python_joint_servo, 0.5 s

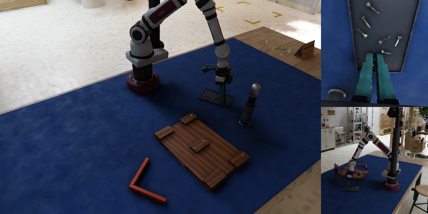R joints -38 42 112 -15 19 19, 336 248 16, 17 7 -98, -41 91 -1, 6. Camera 923 -510 741, -63 42 -65, 55 83 1
arm.servo_j([-0.663, 0.733, 1.951, -0.266, 0.327, 0.334])
arm.gripper.move(0.006)

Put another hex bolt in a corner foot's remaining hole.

arm.servo_j([-0.661, 0.709, 1.957, -0.252, 0.345, 0.309])
arm.gripper.move(0.000)
